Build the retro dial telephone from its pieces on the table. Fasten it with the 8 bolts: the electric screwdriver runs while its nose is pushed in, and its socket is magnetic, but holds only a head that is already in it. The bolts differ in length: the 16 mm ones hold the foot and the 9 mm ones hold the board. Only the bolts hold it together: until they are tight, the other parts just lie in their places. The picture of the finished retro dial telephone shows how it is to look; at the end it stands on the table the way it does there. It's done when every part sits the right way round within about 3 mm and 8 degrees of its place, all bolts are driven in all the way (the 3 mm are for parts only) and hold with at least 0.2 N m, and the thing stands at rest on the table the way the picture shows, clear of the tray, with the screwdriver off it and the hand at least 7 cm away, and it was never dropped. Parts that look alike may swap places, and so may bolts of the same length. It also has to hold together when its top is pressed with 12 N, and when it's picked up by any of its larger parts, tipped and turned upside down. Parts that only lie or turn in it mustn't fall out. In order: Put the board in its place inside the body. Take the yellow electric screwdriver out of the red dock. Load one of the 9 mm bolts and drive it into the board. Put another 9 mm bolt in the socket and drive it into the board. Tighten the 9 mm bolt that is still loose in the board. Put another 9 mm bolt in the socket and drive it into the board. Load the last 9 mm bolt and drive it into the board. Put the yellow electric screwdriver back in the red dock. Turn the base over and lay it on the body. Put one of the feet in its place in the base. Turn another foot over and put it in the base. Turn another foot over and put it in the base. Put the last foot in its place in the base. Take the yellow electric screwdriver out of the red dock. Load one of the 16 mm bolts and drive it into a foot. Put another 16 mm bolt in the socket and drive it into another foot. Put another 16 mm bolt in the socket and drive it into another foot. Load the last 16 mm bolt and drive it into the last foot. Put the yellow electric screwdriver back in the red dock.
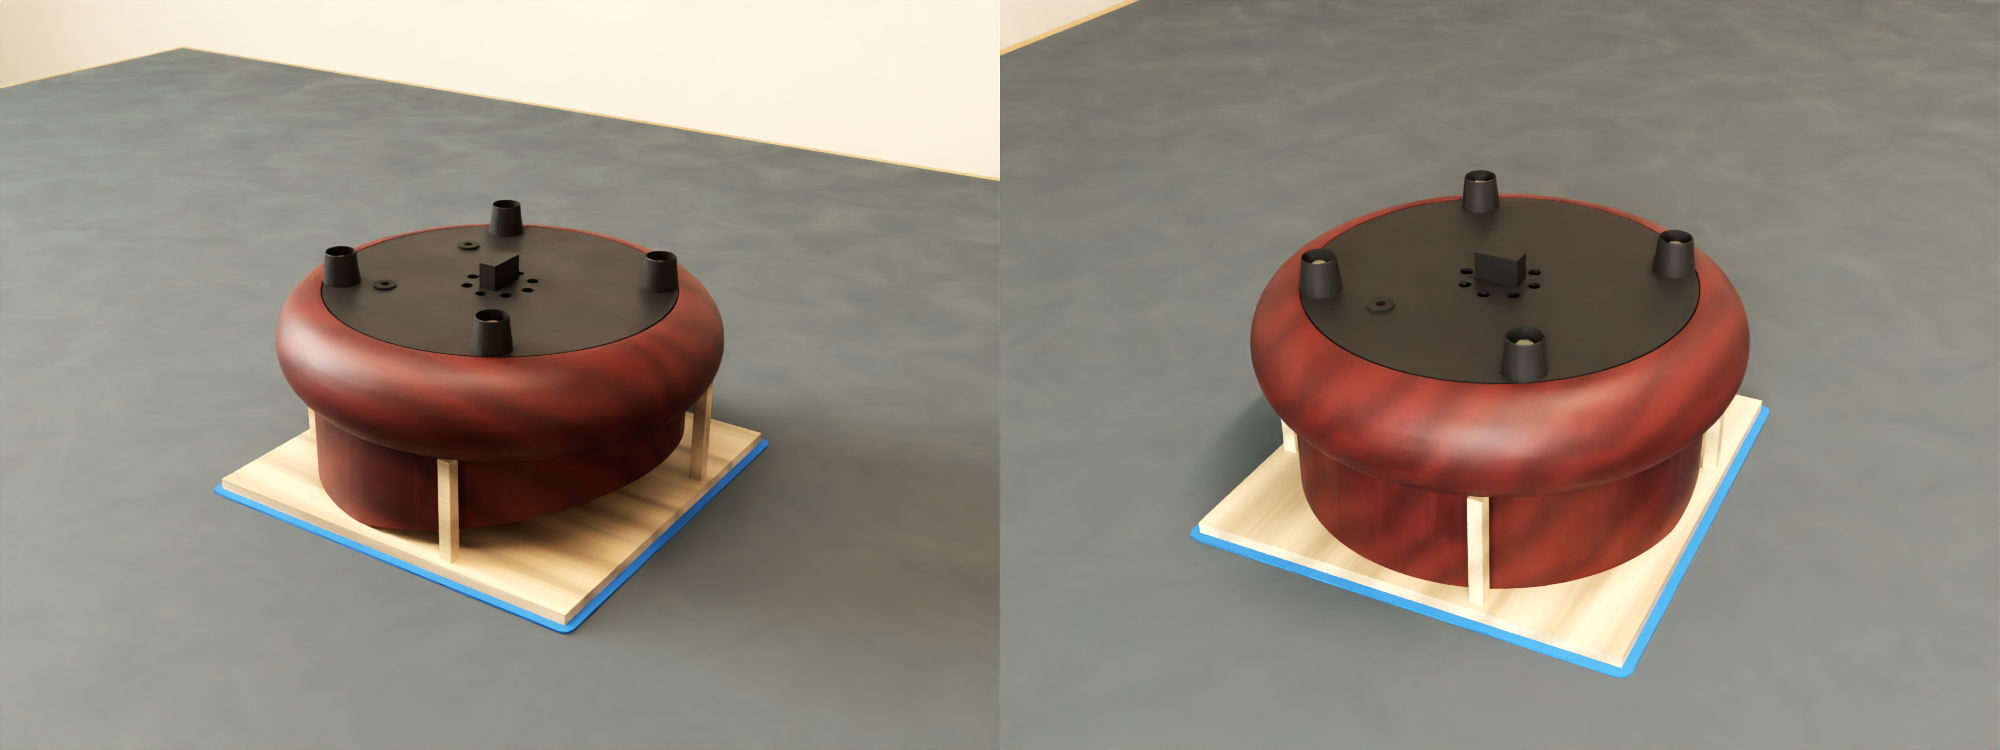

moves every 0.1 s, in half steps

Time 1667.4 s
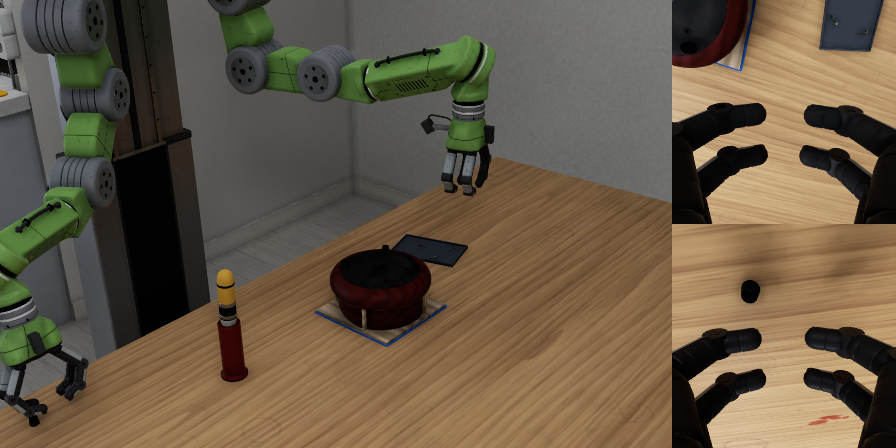C525 R378702533522596483573495568030t519477630i518523631m482523631r482477631e379642619 L558660634500600500546500589026t518521630i518479630m482480630r482521630e493611673

R446496504487486505500
R467498505491492505500
R483498503495496502500
hold
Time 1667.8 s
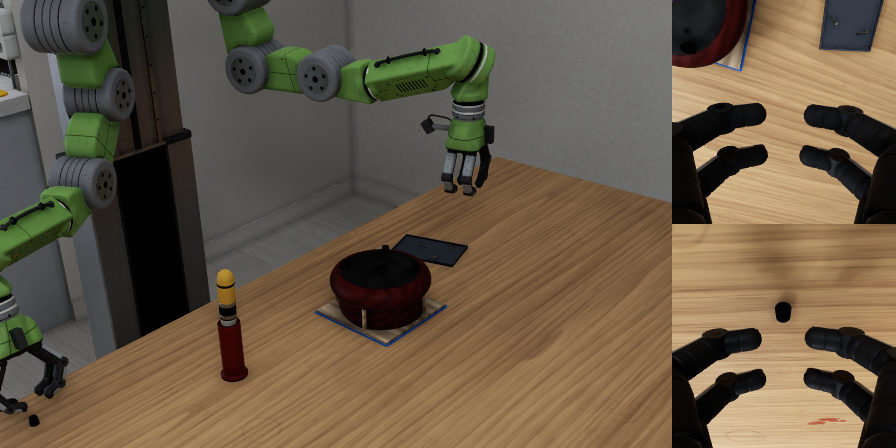C525 R372702534522595479569500572030t519477630i518523631m482523631r482477631e379643621 L558660634500600500546500589026t518521630i518479630m482480630r482521630e493611673

hold
hold
hold
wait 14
R500504500
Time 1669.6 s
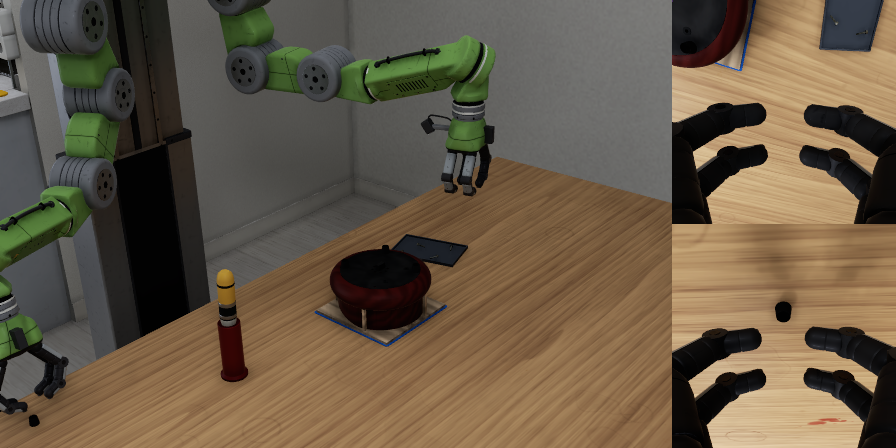C525 R372702534521595479569500572030t519477630i518523631m482523631r482477631e379643621 L558660634500600500546500589026t518521630i518479630m482480630r482521630e493611673

R501510498t500501500i500499500m500499500r500501500
R503522497t500502500i500497499m500497499r500503499
R506532496t500504499i500494498m500494498r500506498
R505534498t500504499
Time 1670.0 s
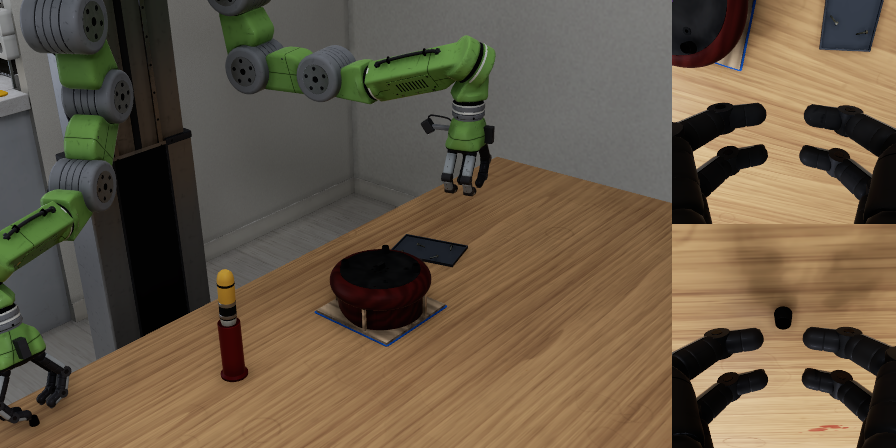C525 R373707533521595479569500572026t519479630i518521630m482521630r482480630e379644620 L558660634500600500546500589026t518521630i518479630m482480630r482521630e493611673

R503530499t500504499i500495498m500495498r500505498
R501520498t500503499i500496498m500496498r500504498
R500512500t500499501i500503502m500502502r500497502
hold
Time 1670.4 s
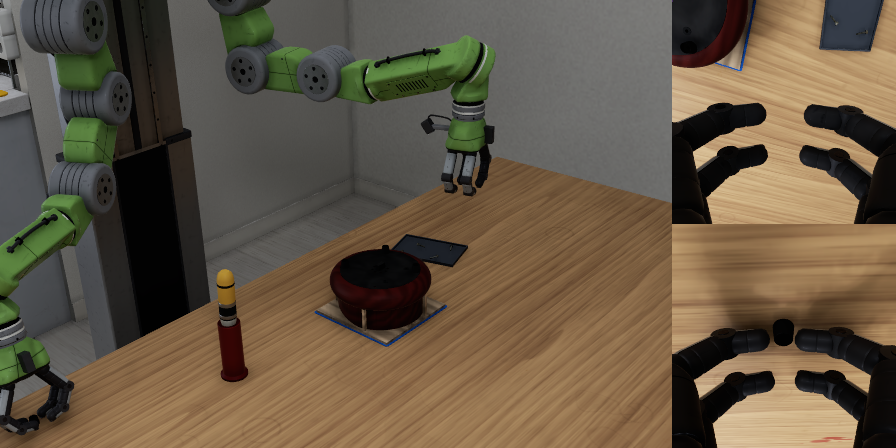C525 R373712532522595479569500572017t519483629i518516628m482516628r482484628e379645619 L558660634500600500546500589026t518521630i518479630m482480630r482521630e493611673

Rm500504502r500496502
Rt500500501i500500501m500500501r500500501
Rt500501500m500499500
Ri500499500m500499500r500501500
Rt500502499i500499499m500499499r500501499
Rt500503499i500496498m500496498r500504498
